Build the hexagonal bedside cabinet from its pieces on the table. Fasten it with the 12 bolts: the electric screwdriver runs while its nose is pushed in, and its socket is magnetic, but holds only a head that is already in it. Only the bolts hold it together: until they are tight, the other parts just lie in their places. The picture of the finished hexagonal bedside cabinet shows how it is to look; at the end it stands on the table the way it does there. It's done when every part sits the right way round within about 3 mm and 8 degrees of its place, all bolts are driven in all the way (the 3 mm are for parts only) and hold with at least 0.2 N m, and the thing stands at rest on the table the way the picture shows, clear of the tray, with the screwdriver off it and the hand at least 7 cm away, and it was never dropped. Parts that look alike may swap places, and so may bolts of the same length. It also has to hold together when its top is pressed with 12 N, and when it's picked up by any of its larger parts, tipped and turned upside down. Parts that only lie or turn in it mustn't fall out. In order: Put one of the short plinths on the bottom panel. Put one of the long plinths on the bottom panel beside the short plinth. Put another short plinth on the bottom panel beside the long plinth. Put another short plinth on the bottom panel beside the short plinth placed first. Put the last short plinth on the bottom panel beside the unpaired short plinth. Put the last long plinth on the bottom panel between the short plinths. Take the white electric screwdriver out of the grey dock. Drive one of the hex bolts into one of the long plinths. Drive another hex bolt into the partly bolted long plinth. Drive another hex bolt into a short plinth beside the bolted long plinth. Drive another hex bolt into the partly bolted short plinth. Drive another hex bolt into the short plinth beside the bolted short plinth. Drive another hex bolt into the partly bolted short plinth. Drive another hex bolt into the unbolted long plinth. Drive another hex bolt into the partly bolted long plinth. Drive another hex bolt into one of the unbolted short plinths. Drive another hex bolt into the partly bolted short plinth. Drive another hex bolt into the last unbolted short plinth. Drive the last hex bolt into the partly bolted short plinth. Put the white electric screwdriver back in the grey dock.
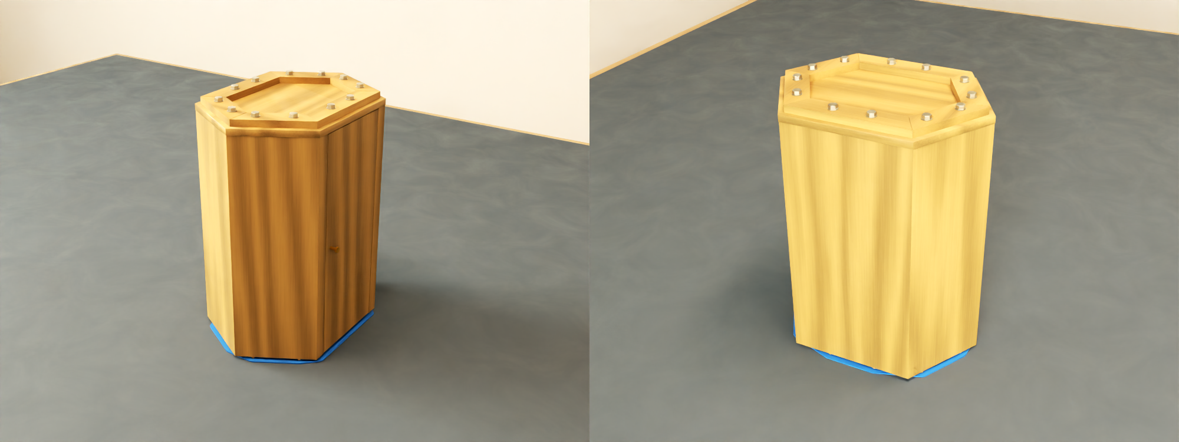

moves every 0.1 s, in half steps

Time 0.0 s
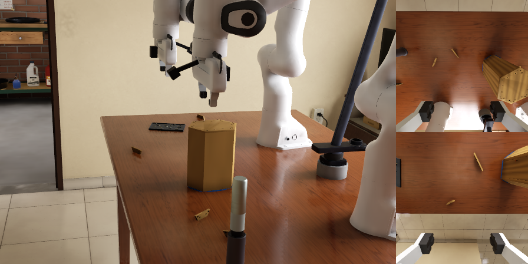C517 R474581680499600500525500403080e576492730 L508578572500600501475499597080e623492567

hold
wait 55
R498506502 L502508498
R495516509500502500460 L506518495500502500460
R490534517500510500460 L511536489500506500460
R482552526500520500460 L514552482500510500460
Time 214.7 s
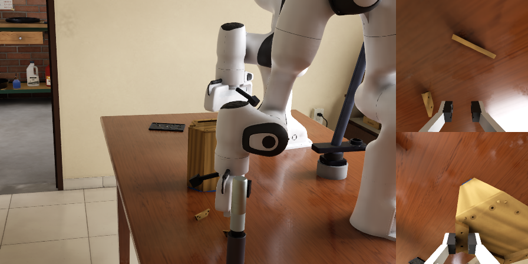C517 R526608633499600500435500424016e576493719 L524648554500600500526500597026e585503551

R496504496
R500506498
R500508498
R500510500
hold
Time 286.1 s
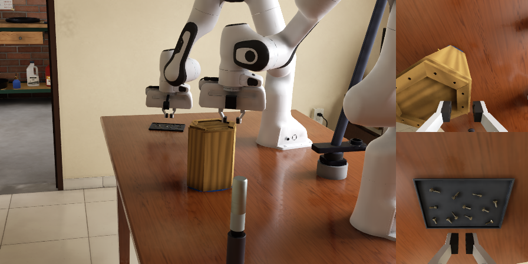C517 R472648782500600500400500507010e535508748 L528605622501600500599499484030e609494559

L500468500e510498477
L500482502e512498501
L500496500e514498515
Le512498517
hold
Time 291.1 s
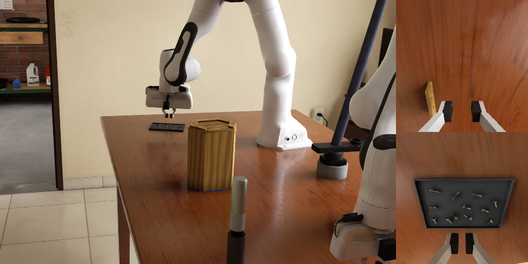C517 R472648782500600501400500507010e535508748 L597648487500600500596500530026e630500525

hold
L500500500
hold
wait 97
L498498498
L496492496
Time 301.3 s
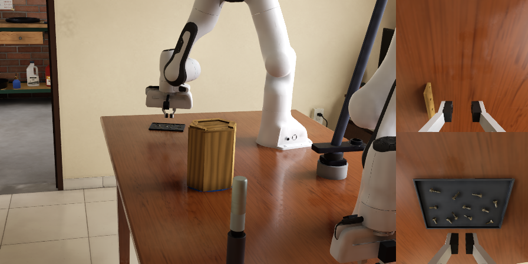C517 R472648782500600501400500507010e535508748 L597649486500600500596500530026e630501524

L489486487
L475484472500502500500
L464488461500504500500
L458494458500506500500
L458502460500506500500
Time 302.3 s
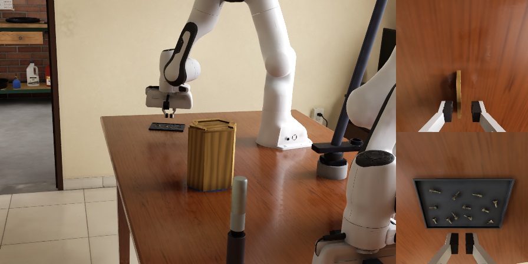C517 R472648782500600501400500507010e535508748 L586653475501600500597499524026e630507513

L508516501
L510508503
L513504505
L512500503
L508500501
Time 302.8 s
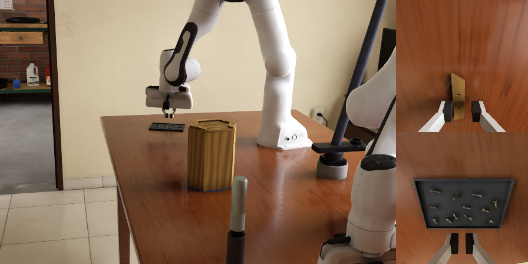C517 R472648782500600501400500507010e535508748 L588655476500600500597500524026e630508511

L500500500
L494500499
L492500499
L492502497
hold
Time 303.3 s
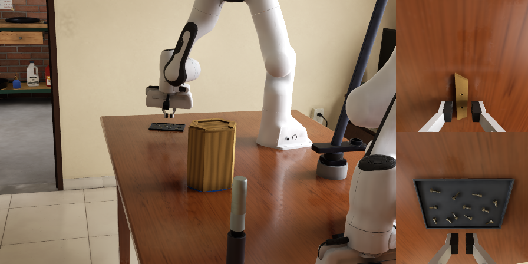C517 R472648782500600501400500507010e535508748 L587655475500600500597500524026e630508511

hold
L502498500
hold
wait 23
L498502500
L498504500
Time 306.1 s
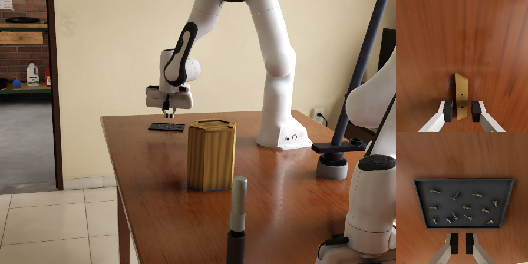C517 R472648782500600501400500507010e535508748 L587655475501600500597499525026e629508511

L500506500
L500504498
L500504498
L500504500
hold
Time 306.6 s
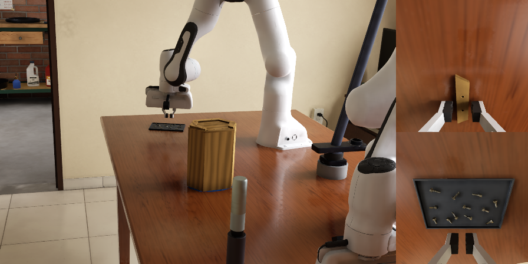C517 R472648782500600501400500507010e535508748 L587656475501600500597499525026e629509509

hold
hold
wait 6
L500502500e506502497
hold
L500502500500500500474
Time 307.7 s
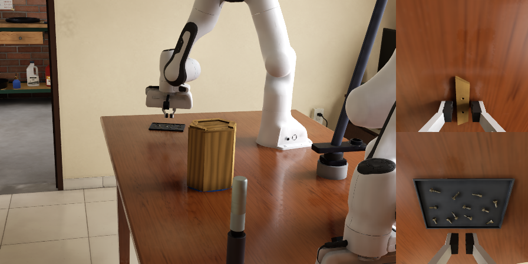C517 R472648782500600500400500507010e535508748 L587657475500600500597500524026e630510509

hold
hold
hold
hold
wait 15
L500498500
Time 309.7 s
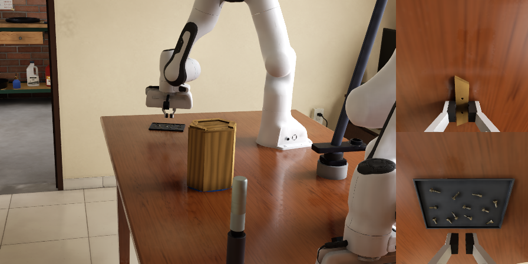C517 R472648782500600501400500507010e535508748 L587657475501600500597499524016e630510509

L500490500
L498478500500498500500
L496456500500496500500
L492440503500494500500
L487438507500490500500
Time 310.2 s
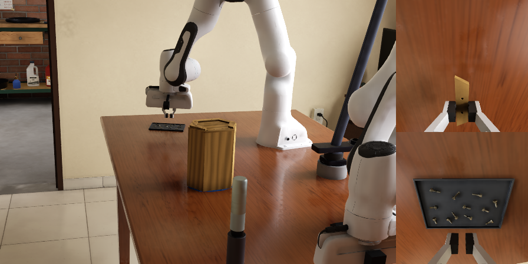C517 R472648782500600500400500507010e535508748 L586647476500600500596500528016e630504518

L483446514500486500500
L481448514500484500500
L483452514500486500500
L487464513500490500500
L491476515502492498500
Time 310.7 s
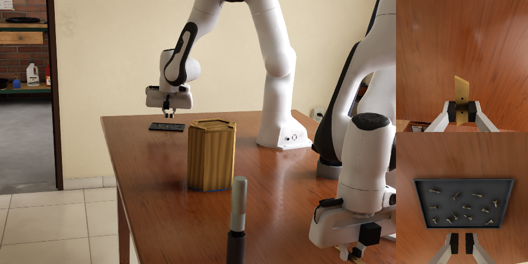C517 R472648782500600500400500507010e535508748 L582635479500600500592500539016e618495539

L489478515502492498500
L485476516500492498500e430502583
L483472514500490500500
L485472512500492500500e465506568
L481468516500490500500
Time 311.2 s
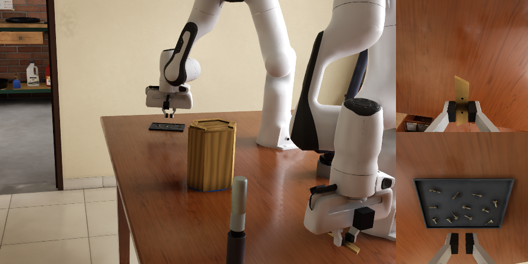C517 R472648782500600501400500507010e535508748 L578629483500600500589500546016e602495559

L465450534500482500500
L449434553502474500500
L446430568502472500500e498544659
R500500500 L449436573502472500500
L447440576502470500500e529554626
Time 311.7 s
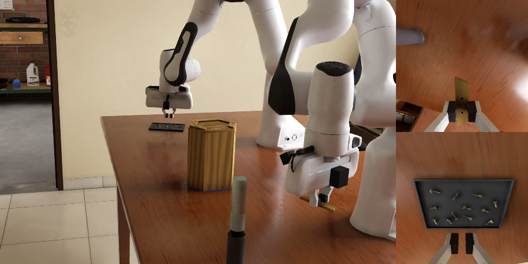C517 R472648782500600500400500507010e535508748 L566613498500600499575501566016e600504595

L443444578502470500500
L444446580502472500500e543554590
L446450584502472500500
L448456588502470500500e551550565
L449464592502470500500e550548555
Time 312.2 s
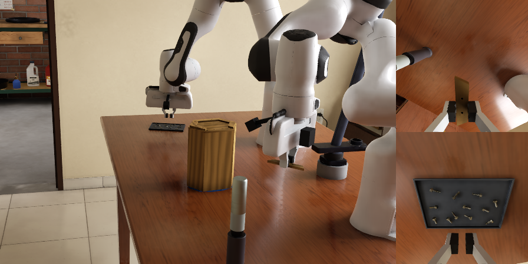C517 R472648782500600500400500507010e535508748 L552600521500600499554501584016e612519619

L451468591502472500500
L449472594502472500500e544540536
L445480598502470500500
L444484600502470500500e533534525
L448486600502472500500
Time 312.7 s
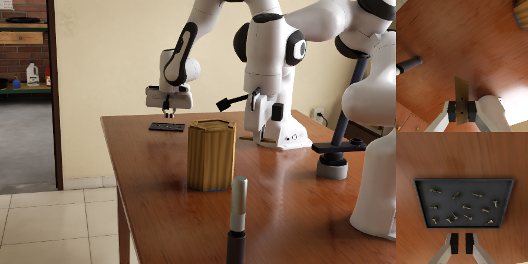C517 R472648782500600500400500507010e535508748 L538594546500600500529500596016e623530629

L452488599502472500500e526528516
L454492599502470500500e530504501
L458494599500470500500e533482489
L460496599500472500500e532470481
L462500600500472500500
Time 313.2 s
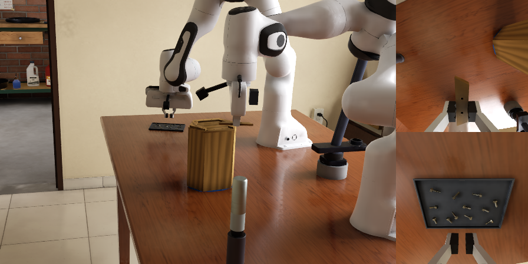C517 R472648782500600501400500507010e535508748 L526592573500600500502500600016e632531629

L464502602502472500500e517486488
L468504604502472500500
L470512605502472502500
L476520605500472502500e508494495
L484528598500474500500
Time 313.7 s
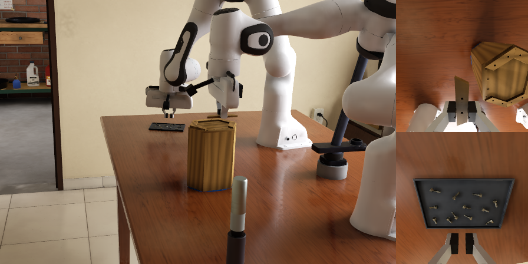C517 R472648782500600501400500507010e535508748 L519595598500600500478500598016e635530628

L490534585502478500500
L496538561502484502500e504508504
L502536536502490502500e504492496
L504530516e499482490
L502520504e497484490
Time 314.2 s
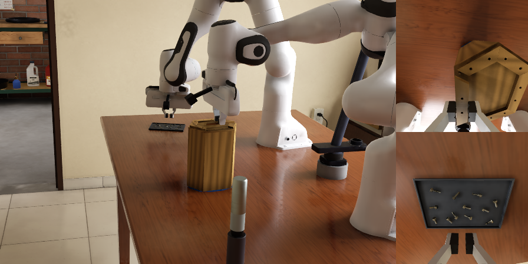C517 R472648782500600501400500507010e535508748 L519604612500600501465499594016e635529627

L500510498
hold
hold
hold
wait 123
Le500494496
